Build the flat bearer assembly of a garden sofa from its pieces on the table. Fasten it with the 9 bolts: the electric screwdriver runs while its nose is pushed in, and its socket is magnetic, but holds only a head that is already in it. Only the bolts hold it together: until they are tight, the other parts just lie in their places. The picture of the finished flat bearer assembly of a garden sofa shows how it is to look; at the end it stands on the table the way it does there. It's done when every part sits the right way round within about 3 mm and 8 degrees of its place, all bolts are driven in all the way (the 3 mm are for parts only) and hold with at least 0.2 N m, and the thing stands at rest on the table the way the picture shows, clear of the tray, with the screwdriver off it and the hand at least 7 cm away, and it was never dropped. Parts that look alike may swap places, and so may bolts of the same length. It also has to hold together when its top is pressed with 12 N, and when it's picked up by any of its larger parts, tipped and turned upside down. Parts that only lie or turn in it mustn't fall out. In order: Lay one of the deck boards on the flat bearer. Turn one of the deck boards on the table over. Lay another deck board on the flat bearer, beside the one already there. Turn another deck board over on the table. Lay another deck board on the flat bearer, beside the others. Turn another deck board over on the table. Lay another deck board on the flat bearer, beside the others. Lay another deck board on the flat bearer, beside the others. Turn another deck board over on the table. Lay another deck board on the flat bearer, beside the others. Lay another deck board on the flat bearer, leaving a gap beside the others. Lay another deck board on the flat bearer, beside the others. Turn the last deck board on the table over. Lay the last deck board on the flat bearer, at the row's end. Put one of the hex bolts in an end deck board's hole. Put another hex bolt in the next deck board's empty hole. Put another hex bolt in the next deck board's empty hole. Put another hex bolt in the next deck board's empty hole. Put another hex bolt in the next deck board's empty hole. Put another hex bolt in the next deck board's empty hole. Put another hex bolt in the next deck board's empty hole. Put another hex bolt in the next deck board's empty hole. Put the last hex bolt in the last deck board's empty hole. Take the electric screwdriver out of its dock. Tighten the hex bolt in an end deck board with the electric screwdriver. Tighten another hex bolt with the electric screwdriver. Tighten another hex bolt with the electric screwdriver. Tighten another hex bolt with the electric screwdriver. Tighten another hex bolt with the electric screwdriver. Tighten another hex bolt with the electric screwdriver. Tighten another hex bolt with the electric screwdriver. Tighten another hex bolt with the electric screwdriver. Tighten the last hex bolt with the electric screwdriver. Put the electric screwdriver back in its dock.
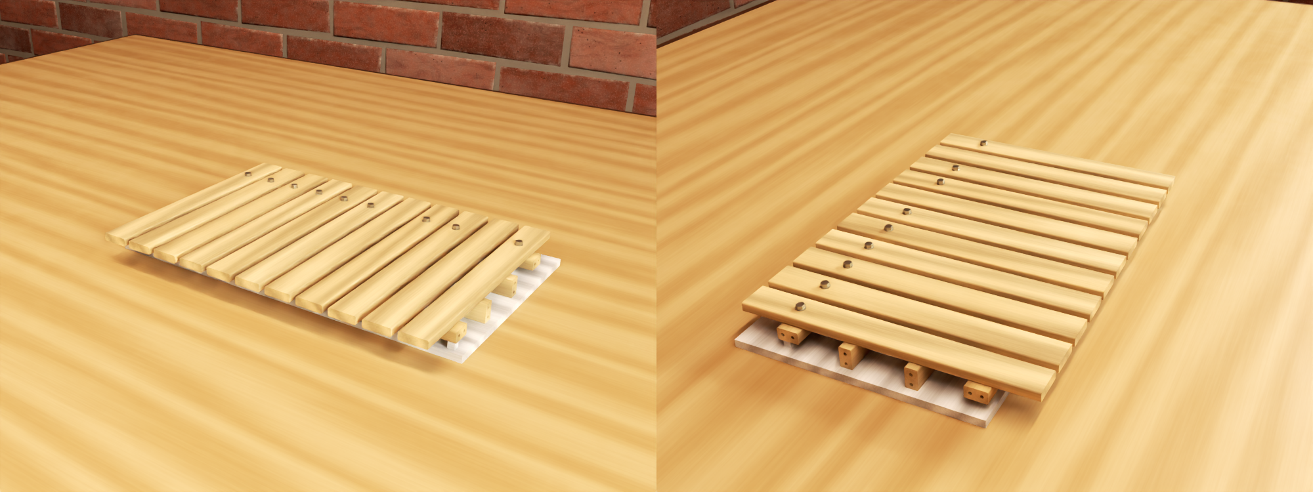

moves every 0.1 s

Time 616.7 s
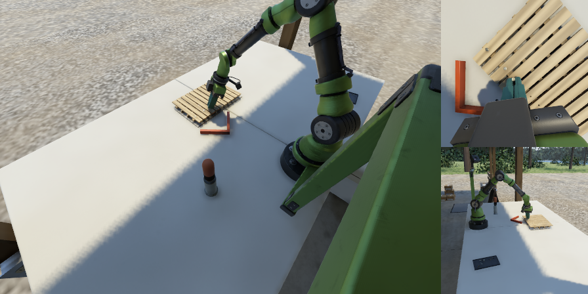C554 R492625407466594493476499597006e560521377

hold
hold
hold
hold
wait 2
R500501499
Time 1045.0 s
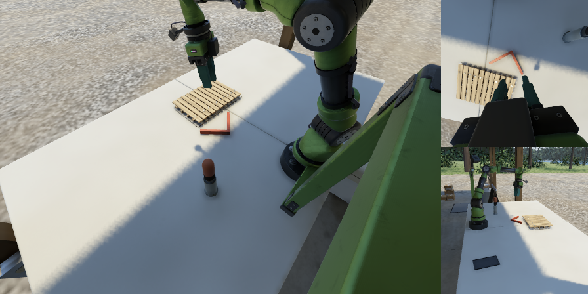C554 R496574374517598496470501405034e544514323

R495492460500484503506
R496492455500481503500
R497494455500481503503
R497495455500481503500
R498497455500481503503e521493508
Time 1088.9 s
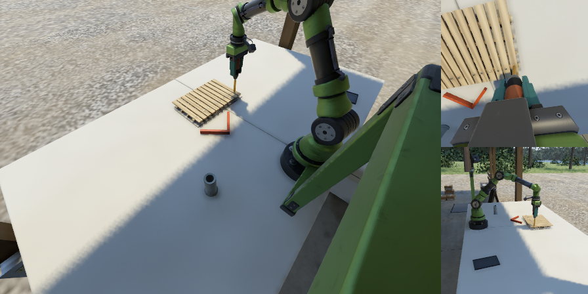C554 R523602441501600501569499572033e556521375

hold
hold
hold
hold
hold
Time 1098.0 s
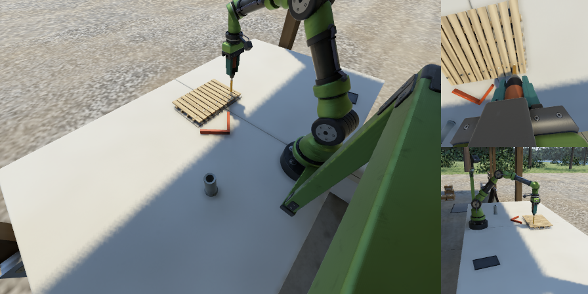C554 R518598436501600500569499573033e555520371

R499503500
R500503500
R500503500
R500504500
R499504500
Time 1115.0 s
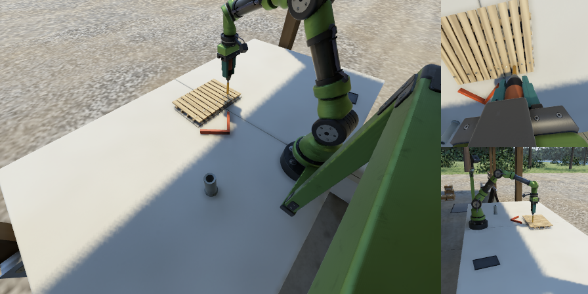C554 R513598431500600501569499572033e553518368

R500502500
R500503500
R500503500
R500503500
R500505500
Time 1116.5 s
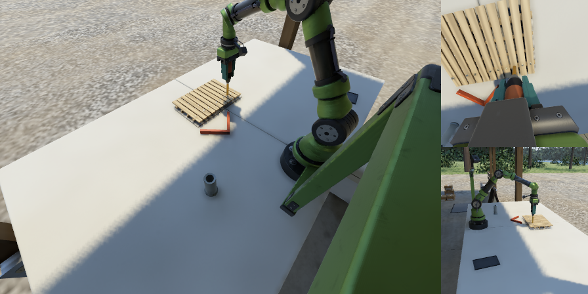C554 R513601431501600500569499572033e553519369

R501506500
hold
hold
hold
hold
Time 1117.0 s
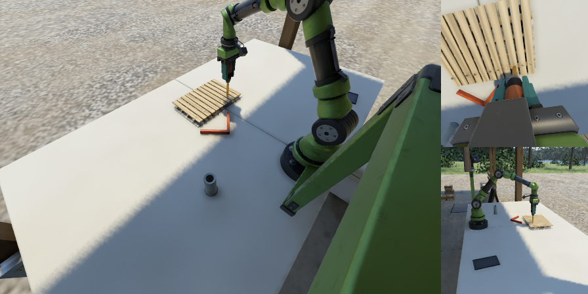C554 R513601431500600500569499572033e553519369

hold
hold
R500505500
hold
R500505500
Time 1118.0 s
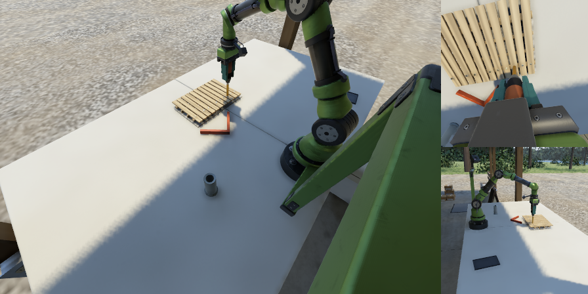C554 R513602431501600500569499572033e553519369

hold
R500506500
hold
hold
R500506500
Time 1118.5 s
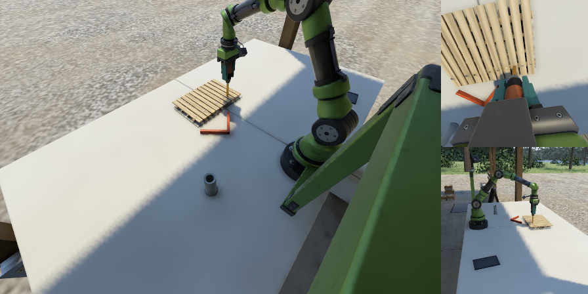C554 R513602431501600500569499572033e553519369

hold
hold
R500506499
hold
R500506500
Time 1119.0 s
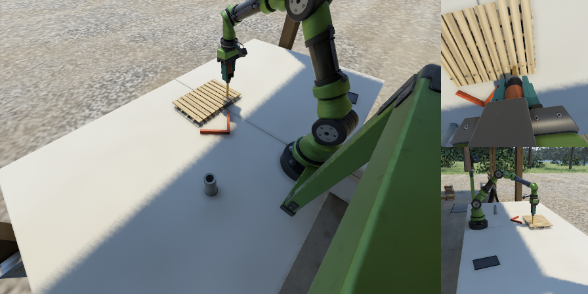C554 R513602431501600501569499572033e553519369

hold
R500506500
hold
hold
R501506500
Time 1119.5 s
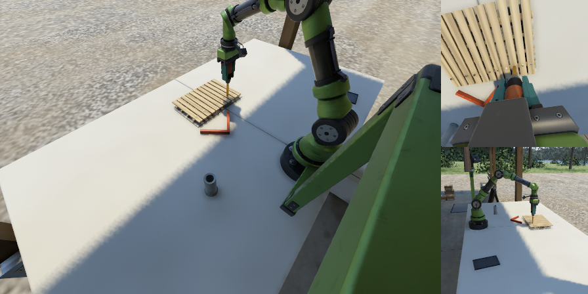C554 R513602431501600501569499572033e553519369

hold
R500507500
hold
hold
hold
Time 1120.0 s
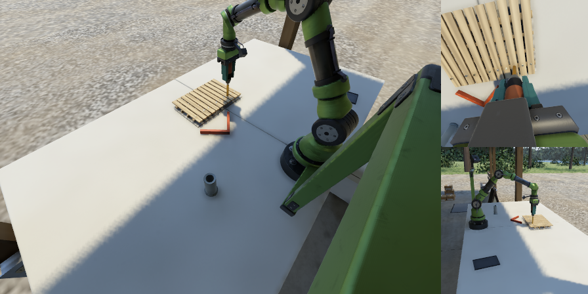C554 R513602431501600500569499572033e553519369

hold
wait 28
R500506500
R499504500
R498502499502500499500
R497500497504500497500
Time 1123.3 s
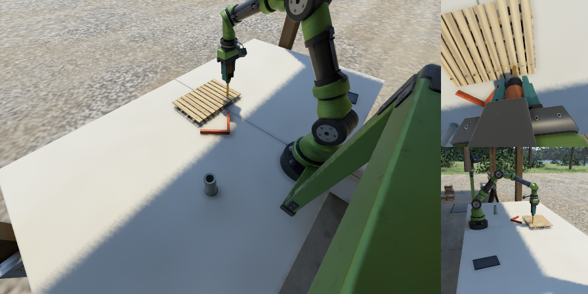C554 R513602431502600501569498572033e552519369

R494500494507500494500
R491502492510500491500
R489504491512500488500
R489504490513500488500
R489504490513499489500
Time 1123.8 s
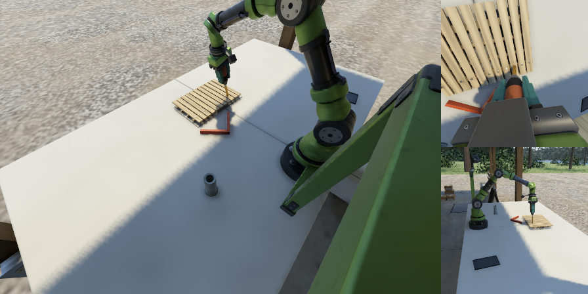C554 R509602427520596519567473569033e545519361

R490504491513499489500
R492502493510499492500
R495498496506499496500
R497493499
R499491500500500501500
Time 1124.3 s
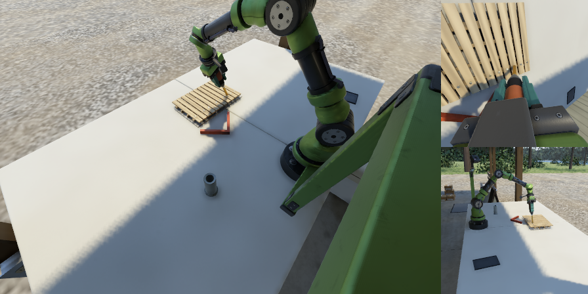C554 R505602423531589533561455565033e539521355

R502491502495500505500
R503492503491500509500
R504494504488500511500
R504494504487500512500
R504494504487500513500
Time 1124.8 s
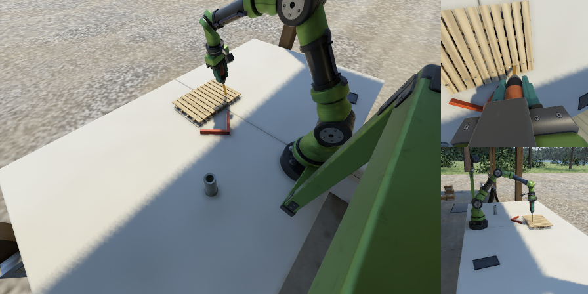C554 R507599425516597517567476571033e546518360

R504494504488500512500
R503496504490500510500
R502499503492500507500
R501501502496500504500
R500502500
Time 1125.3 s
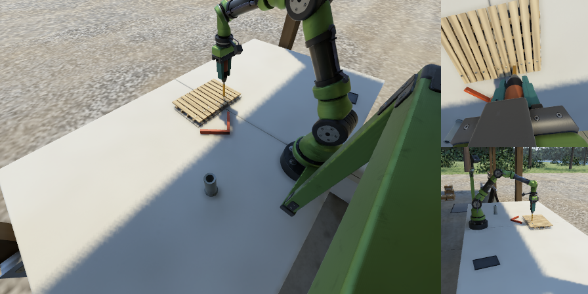C554 R508598427501600501569499573033e552518366

R500502500
hold
hold
R500499500
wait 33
R500500500
R500502500
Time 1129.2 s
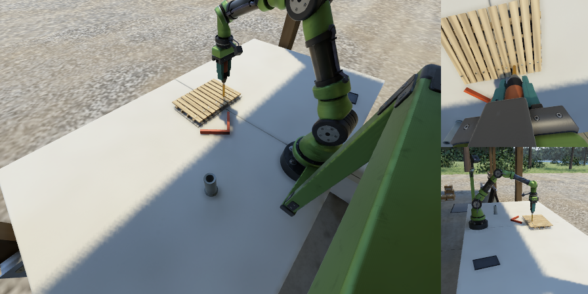C554 R508598427500600501569499573033e552518366

R500503500
R500503500
R500503500
R500503500
R500505500
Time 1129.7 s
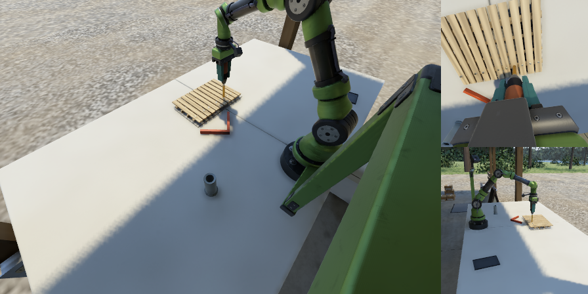C554 R508600427501600501569499573033e551518366

R500507499
R500507499
R500506499
hold
R500505500
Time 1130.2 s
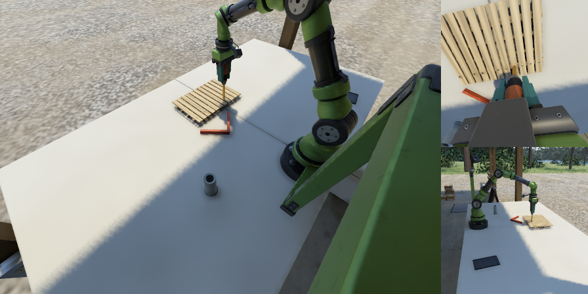C554 R508601426501600501569499573033e551519366

hold
hold
R500505500
hold
R500505500
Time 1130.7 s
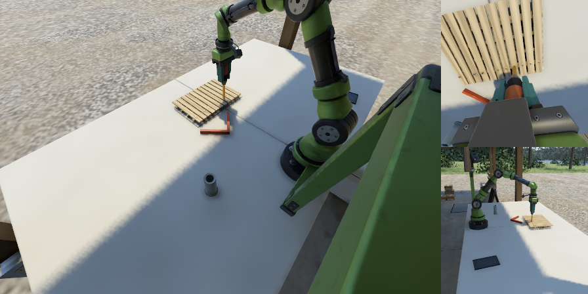C554 R508601426501600501569499573033e551519367

hold
R500506500
hold
hold
hold
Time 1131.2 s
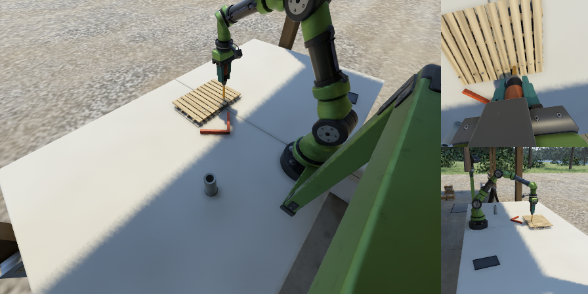C554 R508601426501600501569499573033e551519367

hold
R500506500
hold
hold
hold
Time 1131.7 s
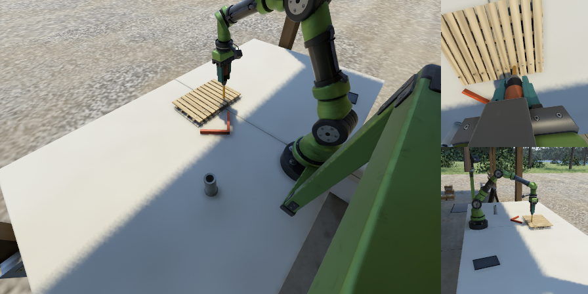C554 R508601426501600501569499573033e551519367

hold
hold
hold
hold
hold
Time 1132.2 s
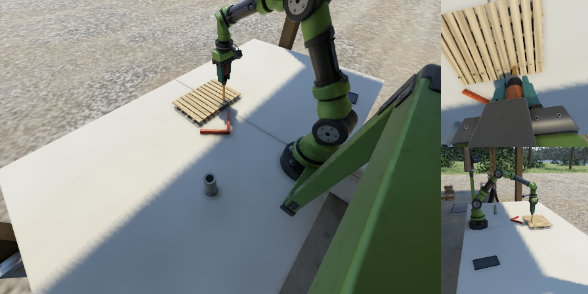C554 R508602426501600501569499573033e551519367

R500506500
hold
hold
hold
hold
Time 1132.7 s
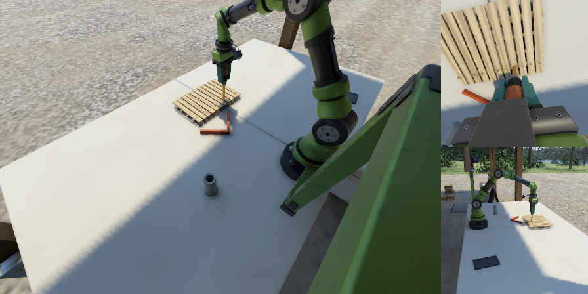C554 R508602426501600501569499573033e551519367

R500506500
hold
hold
R500506500
hold
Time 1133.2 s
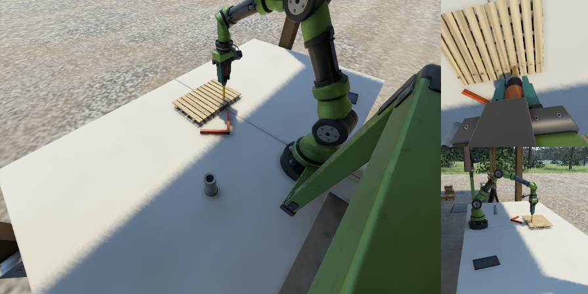C554 R508602426501600501569499573033e551519367

hold
R500506500
hold
R500506500
hold
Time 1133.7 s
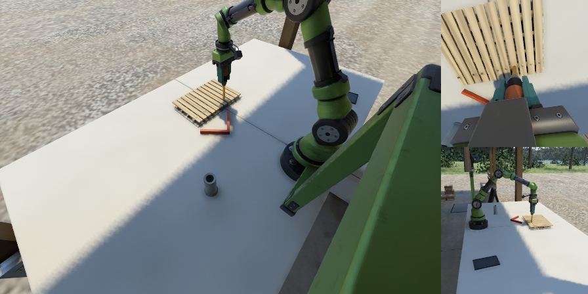C554 R508602426501600500568499573033e551519367

R500507500
hold
hold
hold
hold
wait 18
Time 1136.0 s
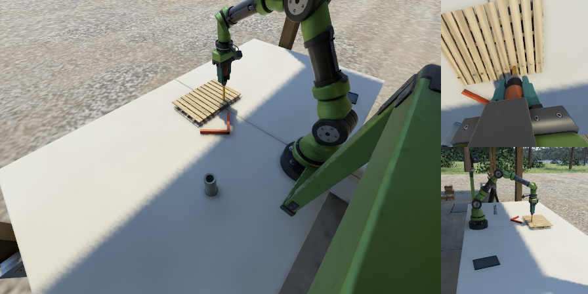C554 R508602426501600501569499573033e551519367

hold
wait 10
R500505500
R500503500
R499500499502500499500
R497499497504500497500
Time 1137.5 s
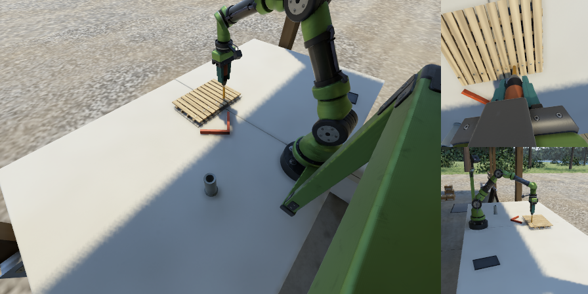C554 R508602426501600501569498573033e551519366

R494501494508500493500
R491503491511501490500
R489504490513500488500
R489504489513500488500
R490504489513500489500
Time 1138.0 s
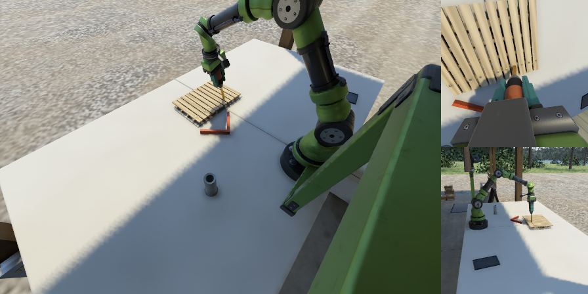C554 R503602421522595523566468569033e543519358

R491504490512500490500
R493501493508500492500
R495497496505500495500
R497494498501499499500
R499492500498499502500
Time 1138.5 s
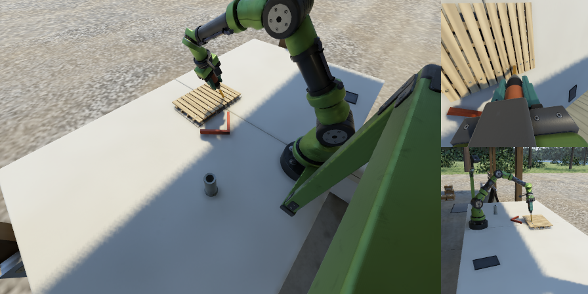C554 R500602418531589533561455565033e537522353

R502492502494500506500
R503492503491500509500
R504493505489500511500
R504494506487500512500
R504493505487500513500
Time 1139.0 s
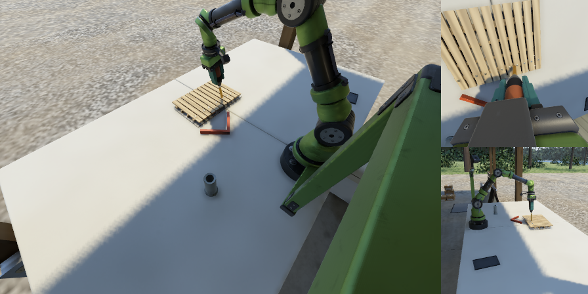C554 R502598420513598514567480571033e545518358

R504493504488500512500
R503495503490500510500
R502499502493500507500
R501502501
R501503500499500501500
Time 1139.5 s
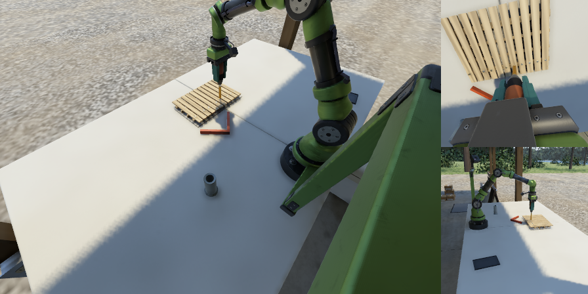C554 R504598421500600501569499573033e550517363

hold
hold
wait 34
R499500500
R499502500
R499503500
